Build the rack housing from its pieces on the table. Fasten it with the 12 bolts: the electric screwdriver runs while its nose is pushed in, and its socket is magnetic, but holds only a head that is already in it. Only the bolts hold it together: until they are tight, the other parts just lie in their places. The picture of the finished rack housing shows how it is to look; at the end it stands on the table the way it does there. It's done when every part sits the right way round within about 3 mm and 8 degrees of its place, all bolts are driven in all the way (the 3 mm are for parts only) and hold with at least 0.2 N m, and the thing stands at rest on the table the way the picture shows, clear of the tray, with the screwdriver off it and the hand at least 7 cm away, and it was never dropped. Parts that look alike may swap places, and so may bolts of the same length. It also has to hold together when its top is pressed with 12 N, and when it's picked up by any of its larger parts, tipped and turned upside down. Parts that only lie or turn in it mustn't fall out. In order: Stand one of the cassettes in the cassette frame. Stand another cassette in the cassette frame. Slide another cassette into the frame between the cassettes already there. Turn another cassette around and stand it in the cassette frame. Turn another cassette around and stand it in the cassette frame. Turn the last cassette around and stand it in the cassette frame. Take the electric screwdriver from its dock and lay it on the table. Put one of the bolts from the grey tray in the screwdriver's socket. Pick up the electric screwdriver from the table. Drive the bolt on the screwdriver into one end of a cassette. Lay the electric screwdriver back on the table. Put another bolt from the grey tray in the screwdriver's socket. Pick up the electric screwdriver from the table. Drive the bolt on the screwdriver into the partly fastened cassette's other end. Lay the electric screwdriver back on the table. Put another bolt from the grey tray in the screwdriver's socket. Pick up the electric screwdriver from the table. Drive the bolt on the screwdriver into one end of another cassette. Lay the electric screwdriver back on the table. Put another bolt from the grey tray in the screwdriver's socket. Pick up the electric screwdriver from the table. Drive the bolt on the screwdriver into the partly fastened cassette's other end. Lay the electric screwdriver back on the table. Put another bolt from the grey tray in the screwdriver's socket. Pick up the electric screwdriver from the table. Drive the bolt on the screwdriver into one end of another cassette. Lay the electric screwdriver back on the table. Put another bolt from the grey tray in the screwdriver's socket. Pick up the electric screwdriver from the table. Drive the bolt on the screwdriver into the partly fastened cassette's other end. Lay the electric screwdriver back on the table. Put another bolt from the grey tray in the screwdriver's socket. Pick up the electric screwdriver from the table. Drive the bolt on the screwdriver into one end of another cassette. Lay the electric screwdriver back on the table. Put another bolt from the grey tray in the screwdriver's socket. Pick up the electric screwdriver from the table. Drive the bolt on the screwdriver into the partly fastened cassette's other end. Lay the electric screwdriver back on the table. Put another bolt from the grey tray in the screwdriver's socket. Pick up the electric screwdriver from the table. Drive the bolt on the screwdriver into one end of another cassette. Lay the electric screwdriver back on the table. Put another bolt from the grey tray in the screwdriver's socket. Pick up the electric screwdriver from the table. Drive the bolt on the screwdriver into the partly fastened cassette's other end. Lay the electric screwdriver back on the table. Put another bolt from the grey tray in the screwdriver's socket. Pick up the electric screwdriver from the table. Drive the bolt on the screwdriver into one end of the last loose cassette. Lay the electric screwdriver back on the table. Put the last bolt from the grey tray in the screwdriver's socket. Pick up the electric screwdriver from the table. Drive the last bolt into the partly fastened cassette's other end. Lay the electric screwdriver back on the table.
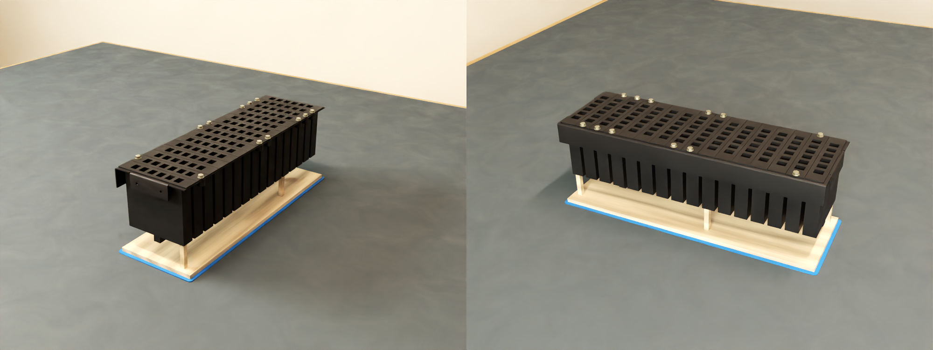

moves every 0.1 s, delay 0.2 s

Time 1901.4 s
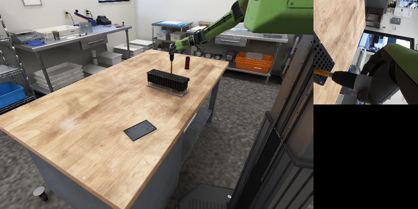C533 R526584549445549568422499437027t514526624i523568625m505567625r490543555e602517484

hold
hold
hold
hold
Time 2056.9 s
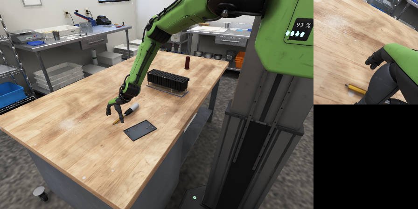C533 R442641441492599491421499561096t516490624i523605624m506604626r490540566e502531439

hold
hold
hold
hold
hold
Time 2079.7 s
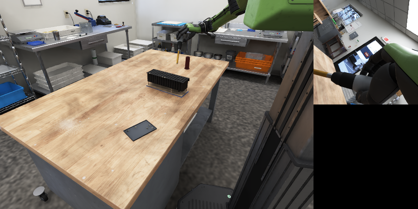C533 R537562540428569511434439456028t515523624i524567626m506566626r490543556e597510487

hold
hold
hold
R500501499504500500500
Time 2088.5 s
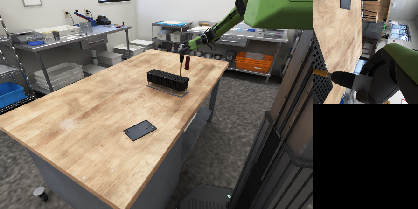C533 R542582539428550547444498417027t515525624i524567626m507566626r490543556e606511484

R500502500500502500500
R501502500
R501503500t505536486
hold
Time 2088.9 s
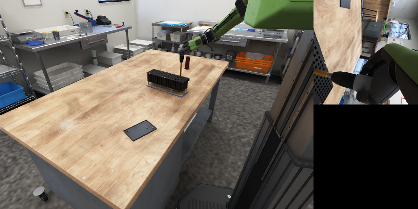C533 R541582538428550548443498418027t514525624i524567626m507566626r490543556e606511484

R500503500
hold
R500502500500501500500
hold
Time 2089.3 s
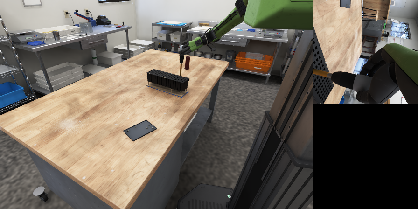C533 R541583538428550549443498418027t514525624i524567626m507566626r490543556e606512484

R501503501
R501503501500501499500t506536486
hold
hold
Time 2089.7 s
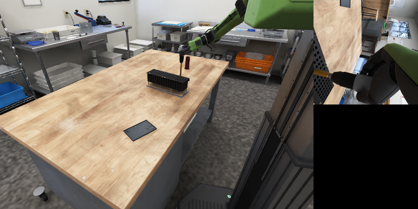C533 R542583539429550549442498418027t514525624i524567626m507566626r490543556e606512483

R501503500
R500503500500501500500
R500503500
R501503500
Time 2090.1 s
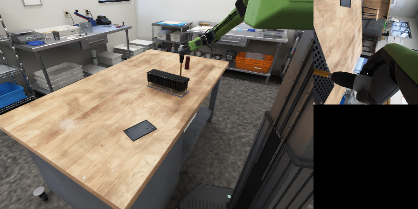C533 R542583538429550549442498418027t514525624i524567626m507566626r490543556e606512483

R501504500
Rt507536486
hold
R500503501500501499500
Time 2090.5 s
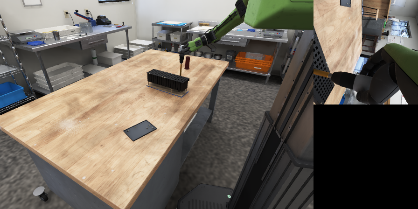C533 R541584538429550550442498419027t514525624i524567625m507566626r490543556e606513483

hold
R500503500
hold
R501504500
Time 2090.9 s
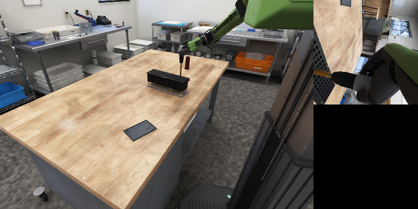C533 R541584538430550550441498419027t514525624i524567626m507566626r490543556e606512483

R501504500500501500500
hold
hold
R501504500
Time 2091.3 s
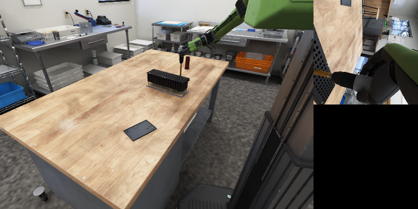C533 R541584538430550550441498419027t514525624i524567625m507566626r490543556e606513483

hold
R501504500t508536485
hold
hold
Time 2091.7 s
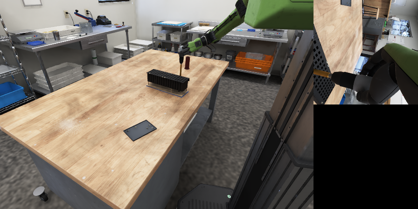C533 R541584538430550550441498419027t514525624i524567625m507566626r490543556e606513483

hold
hold
hold
hold
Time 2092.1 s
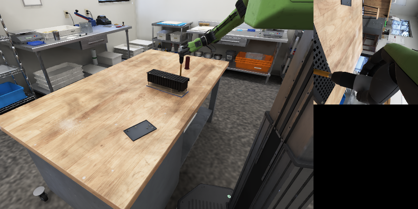C533 R541584538430550550441498419027t514524624i524567625m507566625r490543556e606513483

Rt509537485
hold
hold
hold
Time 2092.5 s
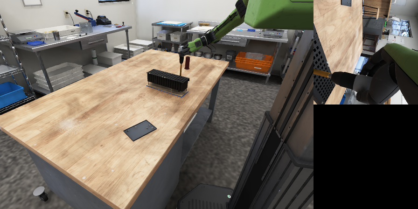C533 R541584538430550550441498419027t514524624i524566625m507565625r490543556e606513483

hold
R501502500
R501500500
R501499501499499500500
R501498500
R501498500500498500500
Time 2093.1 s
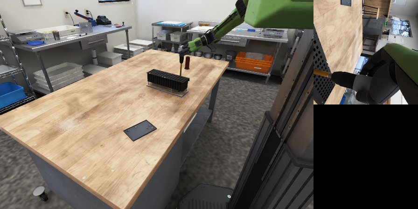C533 R541584539430550550441498419027t515524624i524567626m507565626r490543556e606512483

R500497500
R500497500500498500500
R499496499
R499494499499498500500m498483492
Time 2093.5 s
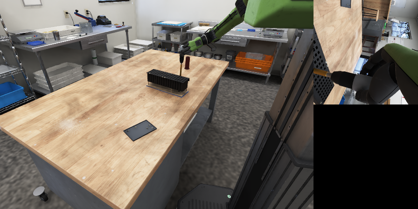C533 R542583539429550549443498418027t516524624i524567626m507566626r490543556e606512483

R500492499499497500500
R501492499500497500500i497480494
R501493500500497500500t502536486m500486494
R500492500500497500500
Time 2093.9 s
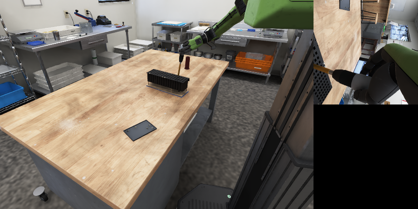C533 R542581539427551546446498416027t520524624i524568626m505564625r490543556e606510484

R500491499500497500500t501536485
R500492499500497500500
Rt500536485
Rt500536486m499485493
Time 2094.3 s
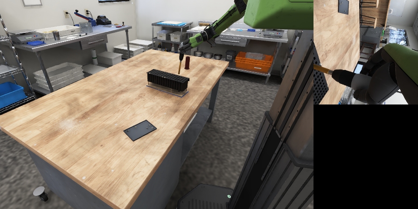C533 R542577539425551542450498414027t519525624i525568626m506564626r490543556e605508486

hold
hold
hold
R500499499
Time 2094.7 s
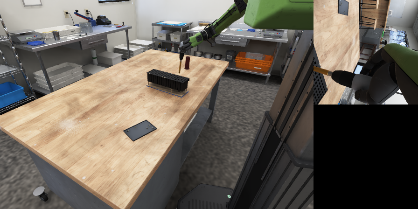C533 R542577538425551542450498413027t518525624i525568626m506565626r490543556e605507486

hold
Rt501536486
hold
hold
hold
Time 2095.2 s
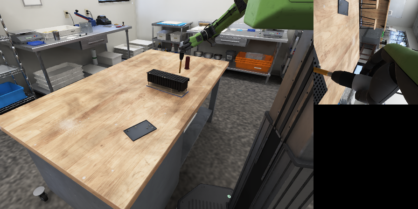C533 R542577538425551542450498413027t517524624i525567626m506565626r490543556e605508486

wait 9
Rt501536485
Rt501536486
hold
hold
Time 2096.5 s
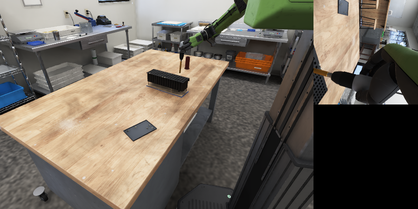C533 R542577538425551542450498413027t515524624i525567626m505565626r490543556e605508486

hold
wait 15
R501497499t501533488i497482494m500486494
R503492498497498500500t501530490i497484495m500488495
R507488495492497500500t500527491i497485495m500489496
